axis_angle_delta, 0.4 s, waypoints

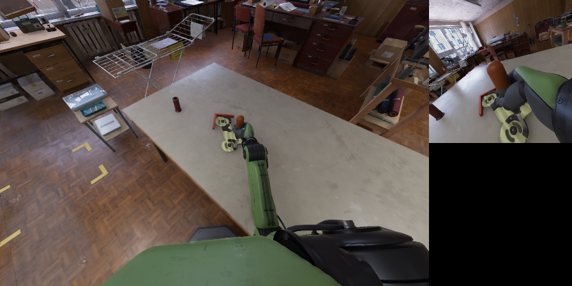R 590 -145 909, 64 53 -55, 67 -74 7, 1, tips 15 45 122, 24 64 124, 7 60 123, -10 44 56. Base. Head -5 54. Camera 122 -6 1446, 59 -5 -81, -9 -100 0

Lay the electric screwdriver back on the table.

position: 1.3 0.3 -0.8; rotation: -0.14 0.99 0.06 6.1; gripper: 0.0; thumb: -0.1 1.8 -0.8; index: -0.1 -0.6 -0.1; middle: -0.1 -0.9 -0.5; ring: 0.0 -0.1 -0.1
base: 0.0 0.0 0.0
